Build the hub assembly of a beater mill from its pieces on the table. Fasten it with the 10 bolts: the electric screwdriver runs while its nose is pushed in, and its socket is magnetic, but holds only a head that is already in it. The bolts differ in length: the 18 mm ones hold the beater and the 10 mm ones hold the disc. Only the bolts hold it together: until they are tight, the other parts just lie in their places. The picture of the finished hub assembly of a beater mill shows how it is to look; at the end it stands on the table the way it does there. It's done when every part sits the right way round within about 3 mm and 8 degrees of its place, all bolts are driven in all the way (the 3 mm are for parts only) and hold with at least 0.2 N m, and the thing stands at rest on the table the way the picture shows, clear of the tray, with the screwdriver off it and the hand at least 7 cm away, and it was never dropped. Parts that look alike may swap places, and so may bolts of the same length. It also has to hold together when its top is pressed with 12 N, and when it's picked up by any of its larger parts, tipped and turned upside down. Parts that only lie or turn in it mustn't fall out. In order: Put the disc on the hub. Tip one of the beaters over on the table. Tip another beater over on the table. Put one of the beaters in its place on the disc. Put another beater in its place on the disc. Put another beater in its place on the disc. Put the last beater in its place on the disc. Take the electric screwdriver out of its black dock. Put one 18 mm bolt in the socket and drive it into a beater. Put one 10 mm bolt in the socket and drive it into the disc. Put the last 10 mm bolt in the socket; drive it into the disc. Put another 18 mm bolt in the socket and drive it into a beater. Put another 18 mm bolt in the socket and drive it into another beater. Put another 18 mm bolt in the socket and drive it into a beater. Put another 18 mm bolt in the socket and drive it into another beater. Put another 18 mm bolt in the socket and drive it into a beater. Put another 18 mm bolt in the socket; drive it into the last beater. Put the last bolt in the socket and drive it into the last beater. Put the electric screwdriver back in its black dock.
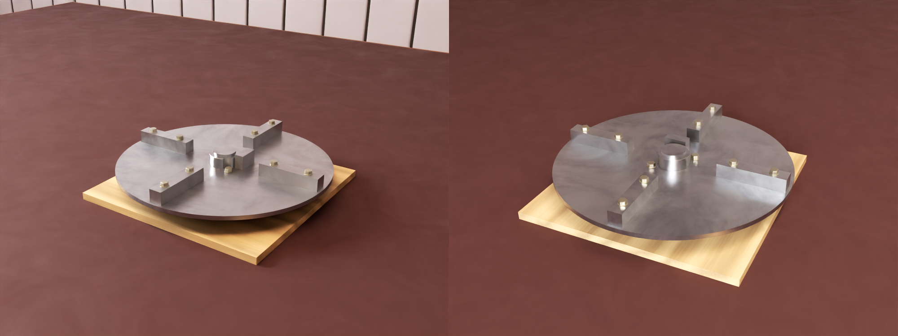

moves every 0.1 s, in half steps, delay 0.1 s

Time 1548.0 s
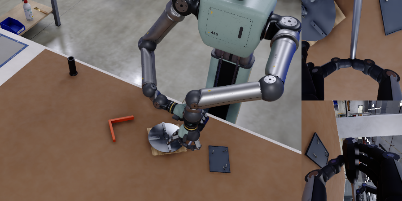C546 R571830537584500446501400502022t500479645i523519646m500519646r477518647e505803648 L551830500500600500586500450000t500508629i523416642m500494631r477416642e621743501

L503498506t500498499i500499500m500504498r500499499
Li500497499m500503498r500497498
Lt500499499i500496498r500496497
Rr500486495 Li500496497r500495497
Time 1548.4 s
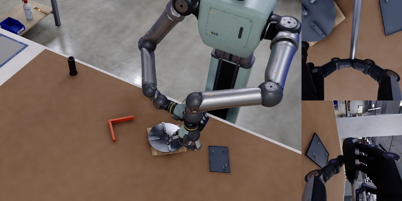C546 R571830537584500446501400502022t500479645i523519646m500519646r477518647e505803648 L551830500500600500586500450000t500508629i523413641m500494631r477414641e621743501

L503498503i500496497r500495497
L500498500i500496497m500502499r500495498
L497498494i500496498r500496498
L494500489i500497498
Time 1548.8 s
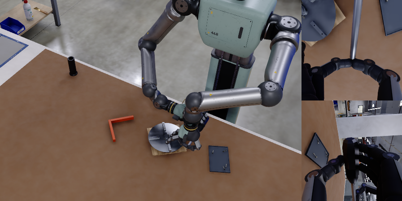C546 R571830537584500446501400502022t500479645i523519646m500519646r477518647e505803648 L550830499500600500586500450000t500509629i523410638m500494631r477409638e621743501

L491498483r500498498
L490498482i500499499r500498499
L491498483
L495498487
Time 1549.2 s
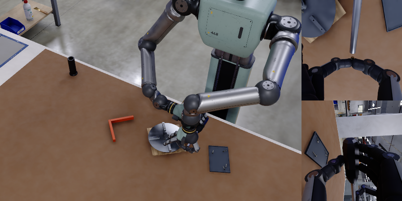C546 R570829536584500445501400502022t500479645i523519646m500519646r477518647e505803648 L548830495500600500586500449000t500509629i523407636m500494631r477405636e617742502

L498498493r500498499
Lr500497497
Li500499499
L503498503
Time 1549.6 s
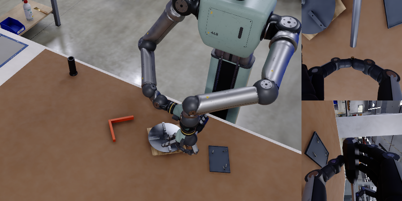C546 R570829536584500445501400502022t500479645i523519646m500519646r477518647e505803648 L547830494500600500586500449000t500509629i523406636m500494631r477404635e617742502

Le500516503
hold
hold
hold
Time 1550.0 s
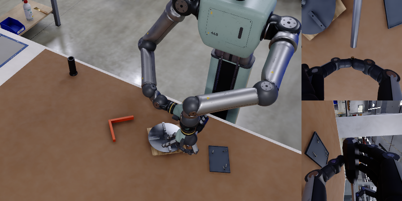C546 R570830536584500446501400502022t500479645i523519646m500519646r477518647e505803648 L547831494500600500586500450000t500509629i523406635m500494631r477406637e617744502

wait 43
L503498503t500498499i500501501m500504498r500496497
L504498507i500504503r500498498
L507498513i500505503r500499500
L512498517t500497498i500506504r500501501
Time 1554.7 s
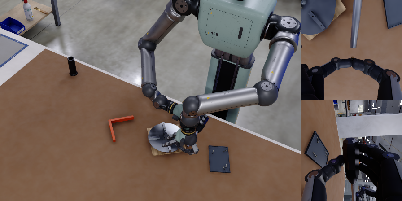C546 R570829536584500446501400502022t500479645i523519646m500519646r477518647e505803648 L547830495500600500586500450000t500509629i523406636m500494631r477405636e617744502

L512498517i500506504
L509498514r500501501
L507498510i500504502
L507498510
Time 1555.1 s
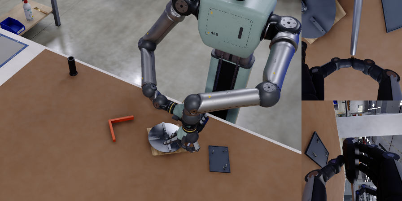C546 R570829536584500446501400502022t500479645i523519646m500519646r477518647e505803648 L549830498500600500586500450000t500509629i523413641m500494631r477407637e620745501

L507498510i500502501
L507500510
L507500510
L509498511
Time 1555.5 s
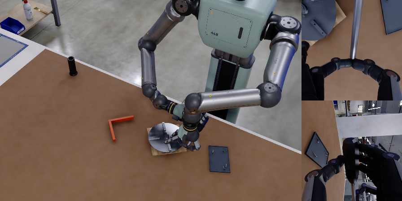C546 R570830536584500446501400502022t500479645i523519646m500519646r477518647e505803648 L550830499500600500586500450000t500509629i523416642m500494631r477407638e620745501

L509498511
L509500511
hold
hold
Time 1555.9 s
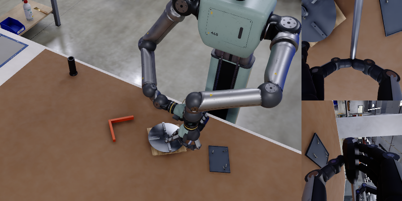C546 R571830537584500446501400502022t500479645i523519646m500519646r477518647e505803648 L551830500500600500586500450000t500509629i523416642m500494631r477407638e621745501

hold
hold
hold
Lm500505497
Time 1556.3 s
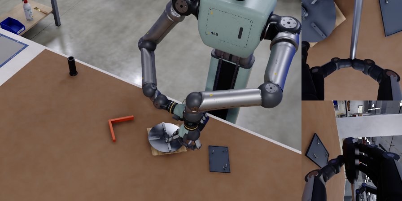C546 R571830537584500446501400502022t500479645i523519646m500519646r477518647e505803648 L551830500500600500586500450000t500509629i523416642m500494631r477407638e621745501

Lt500498499
L503500503
L501500501
L501498501
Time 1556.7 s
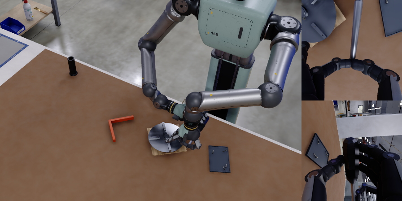C546 R571830537584500446501400502022t500479645i523520646m500519646r477518647e505803648 L551830500500600500586500450000t500507628i523416642m500495630r477407638e621745501

hold
L503500503
hold
hold
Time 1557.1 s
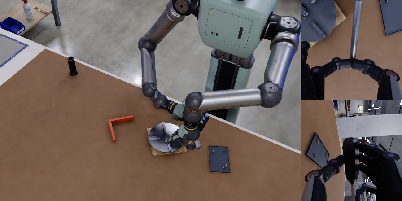C546 R571830537584500446501400502022t500479645i523520646m500519646r477518647e505803648 L550830500500600500586500450000t500507628i523416642m500495630r477407638e621745501

hold
Le500494500
hold
Rm500487495
L504498504t500499500i500499499m500503499
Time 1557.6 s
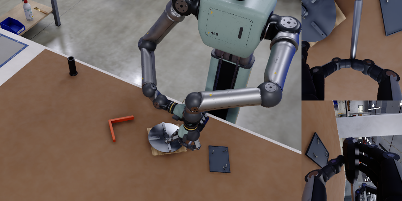C546 R571830537584500446501400502022t500479645i523520646m500519646r477518647e505803648 L550830500500600500586500450000t500507628i523416642m500495630r477407638e621744501

Li500497499m500502499r500499499
Li500496498r500498498
L503500503i500495497r500497498
L501500499t500499500i500496497r500496497
